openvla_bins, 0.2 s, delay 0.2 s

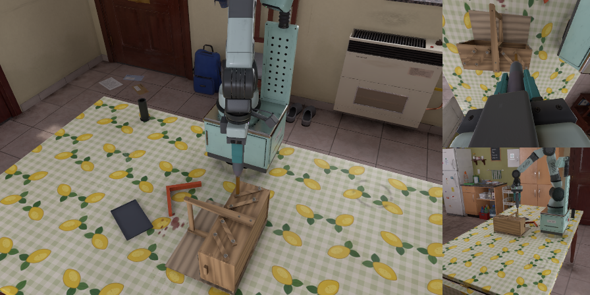R 47 17 980, 3 76 65, 16 -65 75, 32. Camera 1735, -2 -76 -64

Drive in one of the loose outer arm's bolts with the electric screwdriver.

128 128 128 128 128 128 49
